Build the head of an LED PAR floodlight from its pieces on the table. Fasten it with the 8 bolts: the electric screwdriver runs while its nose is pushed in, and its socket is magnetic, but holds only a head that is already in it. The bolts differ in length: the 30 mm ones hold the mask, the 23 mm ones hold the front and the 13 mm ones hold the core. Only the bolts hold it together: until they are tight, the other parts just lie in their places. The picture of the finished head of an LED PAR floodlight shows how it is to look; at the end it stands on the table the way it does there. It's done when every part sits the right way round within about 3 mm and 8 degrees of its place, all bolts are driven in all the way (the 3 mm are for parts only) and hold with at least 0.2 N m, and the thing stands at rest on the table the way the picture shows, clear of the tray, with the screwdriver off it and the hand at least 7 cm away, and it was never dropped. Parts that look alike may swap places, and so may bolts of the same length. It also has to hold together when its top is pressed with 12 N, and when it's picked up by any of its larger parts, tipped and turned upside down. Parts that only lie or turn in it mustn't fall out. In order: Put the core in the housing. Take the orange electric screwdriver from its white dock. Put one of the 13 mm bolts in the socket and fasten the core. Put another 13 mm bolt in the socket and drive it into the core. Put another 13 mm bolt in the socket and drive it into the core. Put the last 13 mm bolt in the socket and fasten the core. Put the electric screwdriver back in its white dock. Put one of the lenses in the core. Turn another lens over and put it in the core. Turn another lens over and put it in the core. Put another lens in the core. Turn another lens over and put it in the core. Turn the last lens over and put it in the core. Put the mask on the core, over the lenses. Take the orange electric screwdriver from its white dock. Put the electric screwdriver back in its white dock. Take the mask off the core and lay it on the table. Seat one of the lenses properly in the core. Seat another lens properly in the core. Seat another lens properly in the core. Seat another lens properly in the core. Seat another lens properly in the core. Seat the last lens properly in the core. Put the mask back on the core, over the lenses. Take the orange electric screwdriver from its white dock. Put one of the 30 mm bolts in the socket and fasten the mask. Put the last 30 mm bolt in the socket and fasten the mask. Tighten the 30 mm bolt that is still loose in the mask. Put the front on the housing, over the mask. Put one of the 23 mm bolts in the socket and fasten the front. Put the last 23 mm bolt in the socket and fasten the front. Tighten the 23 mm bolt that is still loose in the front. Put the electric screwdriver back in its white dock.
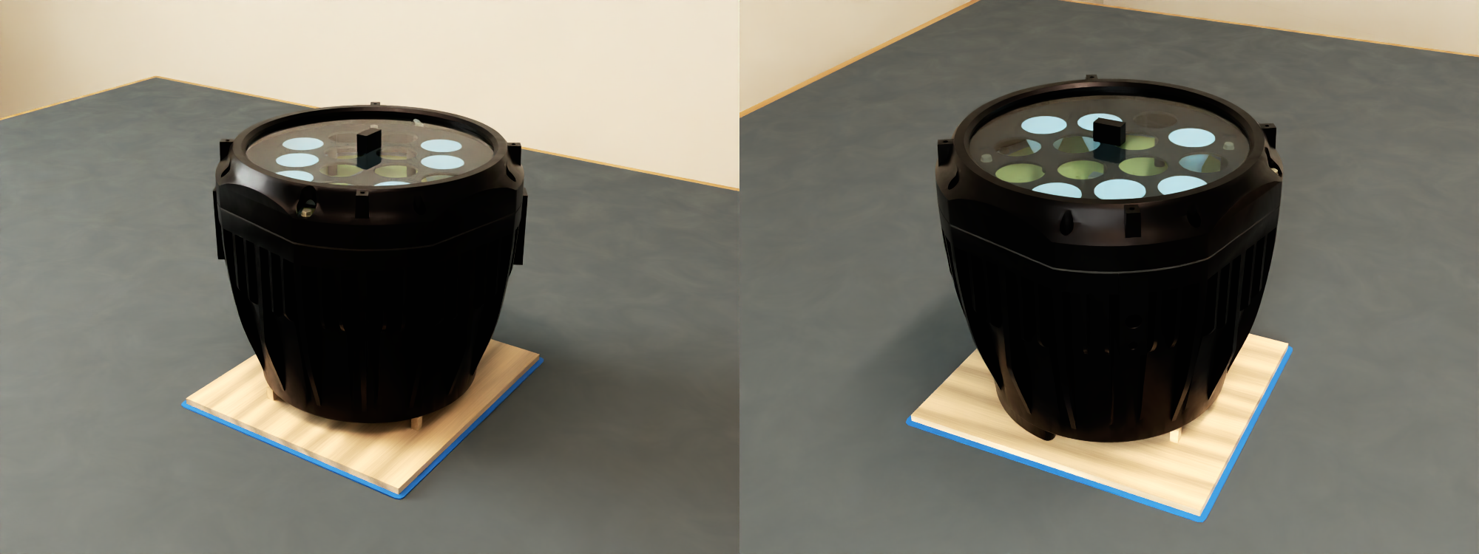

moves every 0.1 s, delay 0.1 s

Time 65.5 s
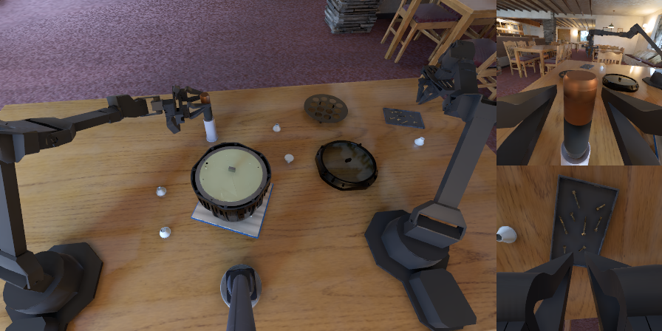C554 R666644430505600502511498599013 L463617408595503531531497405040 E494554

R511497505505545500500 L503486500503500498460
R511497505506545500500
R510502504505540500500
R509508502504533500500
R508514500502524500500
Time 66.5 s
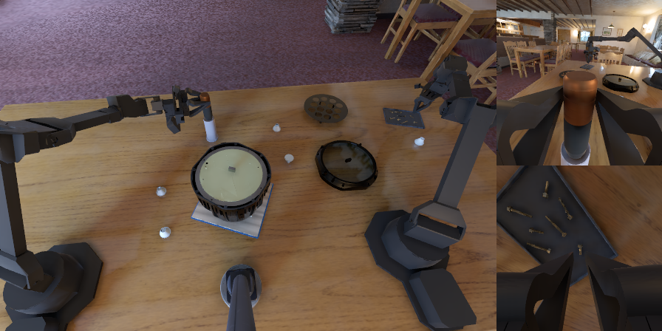C554 R670658431505600501575495565013 L463617408595503531531497405031 E494554

R505501500502500500500
hold
hold
R503494501501500499500
hold
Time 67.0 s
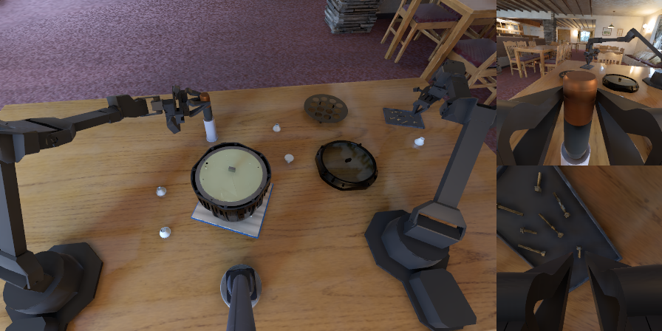C554 R671660430504600502575495566013 L463617408595503531531497405031 E494554

hold
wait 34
L503485500
R504491502 L502475499504501498500
R504493502 L501464498505501498500
R505495502 L499454499506500498500
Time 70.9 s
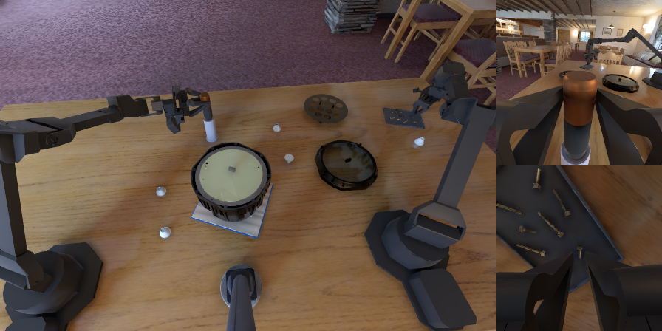C554 R671660430504600501575496566013 L463617408595503531531497405031 E494554

R505498502 L496442499506500497500
R505501501 L495428498
R504502500 L495418497507500495500
R504500500 L498409494507501496500
L503403490507502496500
